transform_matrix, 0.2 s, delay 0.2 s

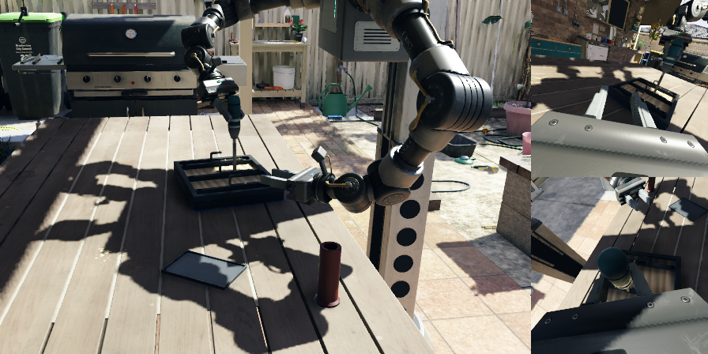R 396 38 212, -48 60 -64, 78 62 -1, 36. L 312 322 131, 81 -58 -2, -58 -81 1, 40. Base. Camera 407 1458 543, -7 -94 -34, -100 7 2
right matrix: -0.390 0.783 -0.484 0.396 0.501 0.622 0.601 0.038 0.772 -0.008 -0.635 0.212; gripper: 0.036
left matrix: 0.020 -0.582 0.813 0.312 -0.008 -0.813 -0.582 0.322 1.000 0.005 -0.020 0.131; gripper: 0.040
base: 0.000 0.000 0.000

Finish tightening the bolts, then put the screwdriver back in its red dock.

right matrix: -0.386 0.788 -0.479 0.397 0.505 0.615 0.606 0.038 0.772 -0.008 -0.635 0.215; gripper: 0.026
left matrix: 0.019 -0.582 0.813 0.312 -0.008 -0.813 -0.582 0.323 1.000 0.005 -0.020 0.131
